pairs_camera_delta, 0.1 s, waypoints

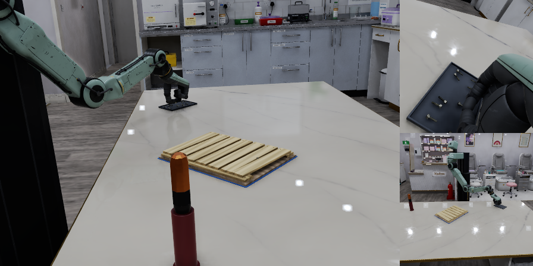R -109 -128 1740, -3 90 43, 70 -29 65, 0, tips 22 48 128, 25 63 130, 8 53 80, -13 50 71. Base. Camera 445, -5 -95 -32

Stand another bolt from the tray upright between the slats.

position x=+18 y=-2 z=-62 rotation rx=-1.1 ry=+8.0 rz=+1.9 grip=+1 thumb thumb_x=+1 thumb_y=+1 thumb_z=-1 index index_x=+1 index_y=-2 index_z=-1 middle middle_x=+0 middle_y=+0 middle_z=+0 ring ring_x=+0 ring_y=+0 ring_z=+0 | base forward=+1 left=+0 turn_left=+0.0
